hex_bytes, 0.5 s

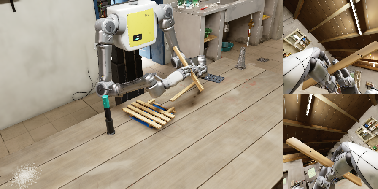R 226 611 1322, 76 0 65, 49 -65 -58, 9, tips 17 33 122, 18 68 123, 7 48 67, -11 47 60. L 232 626 1306, -76 -4 -65, -51 65 56, 25, tips 15 -22 122, 17 -79 124, 7 -47 80, -11 -44 71. Base. Camera 876, -4 50 87, 100 7 0

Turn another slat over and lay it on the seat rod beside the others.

800800800800800800FFF80080080080080080080080080080080080080980C70D800800800C20800800800800800800800800800800800800800800800
